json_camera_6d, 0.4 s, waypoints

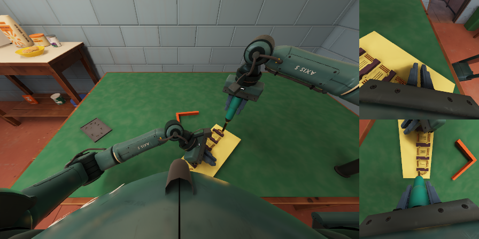R 209 -42 469, 0 67 74, -86 -37 34, 35. L 131 166 477, 72 62 30, -34 70 -63, 9. Base. Head 0 48. Camera 507, 0 -67 -74
{"right": {"position": [0.209, -0.042, 0.469], "rotation": [-0.504, 0.640, -0.580, -0.863, -0.374, 0.338], "gripper": 0.035}, "left": {"position": [0.131, 0.166, 0.477], "rotation": [0.601, -0.348, -0.719, -0.344, 0.700, -0.626], "gripper": 0.009}, "base": [0.000, 0.000, 0.000], "head": [-0.001, 0.836]}

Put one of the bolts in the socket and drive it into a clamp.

{"right": {"position": [0.209, -0.038, 0.473], "rotation": [-0.505, 0.640, -0.580, -0.863, -0.375, 0.338], "gripper": 0.001}, "left": {"position": [0.131, 0.171, 0.483], "rotation": [0.600, -0.349, -0.720, -0.343, 0.701, -0.626], "gripper": 0.009}, "base": [0.000, 0.000, 0.000], "head": [-0.004, 0.835]}
